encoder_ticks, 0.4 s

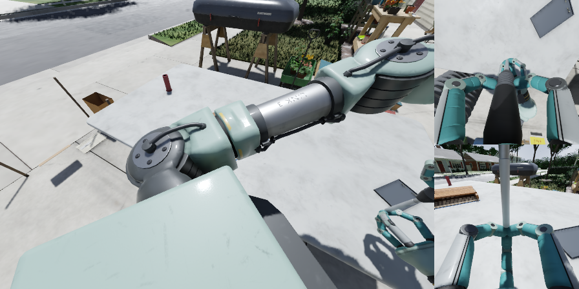R joints 37 33 -44 86 -73 45 -145, 579 -44 868, 34 93 -14, 79 -36 -50, 0, tips 0 -7 133, 7 4 133, -6 4 132. L joints 105 -3 -95 53 -114 117 3, 577 -45 1030, 0 1 -100, 97 -24 0, 27, tips 0 21 133, 19 -14 133, -18 -10 132. Torso joints 323. Base. Head 64 50. Camera 61 68 1353, 27 57 -77, 90 -44 -1
2466,2420,1544,3021,1218,2559,403,0,0,-7,133,7,4,133,-6,4,132,3244,2011,968,2649,749,3374,2084,27,0,21,133,19,-14,133,-18,-10,132,323,0,0,2048,2776,2622

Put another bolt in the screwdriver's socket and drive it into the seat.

2466,2421,1543,3022,1217,2558,403,0,0,-2,130,1,1,129,-3,1,130,3247,2011,969,2650,750,3377,2084,13,0,7,123,-1,0,117,1,-1,117,323,0,0,2048,2775,2622
